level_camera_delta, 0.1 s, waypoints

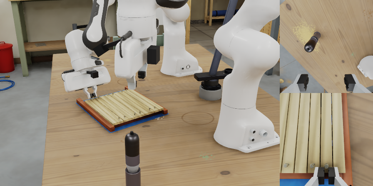R -213 578 1317, 30 83 -46, -84 0 -54, 6. L -11 296 771, 0 100 0, 31 0 95, 60. Camera 625, -1 40 92, 100 2 0

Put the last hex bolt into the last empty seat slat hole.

R500500500499500499494 L500500500
